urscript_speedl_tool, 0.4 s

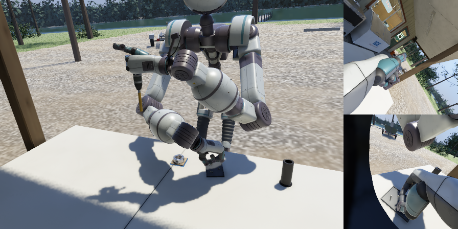R 136 640 899, 4 97 22, 98 -8 19, 0, tips 24 50 133, 28 66 135, 9 54 86. L -179 157 957, -49 0 87, 87 -5 49, 0, tips 84 -118 98, 31 -44 79, 7 -45 77. Base. Camera 675, -3 39 92, 100 8 0

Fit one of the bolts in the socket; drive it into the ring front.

speedl(in_tool([0.018, -0.024, -0.032, -0.31, 0.47, 0.41]), a=5) # right
rq_move(255) # right
set_thumb([0.000, 0.000, 0.000]) # right
set_index([0.000, 0.000, 0.000]) # right
set_middle([0.000, 0.000, 0.000]) # right
speedl(in_tool([0.003, -0.093, 0.140, 0.00, 0.00, 0.00]), a=5) # left
rq_move(255) # left
set_thumb([0.000, 0.000, 0.000]) # left
set_index([0.000, 0.000, 0.000]) # left
set_middle([0.000, 0.000, 0.000]) # left
set_base([0.000, 0.000, 0.000])
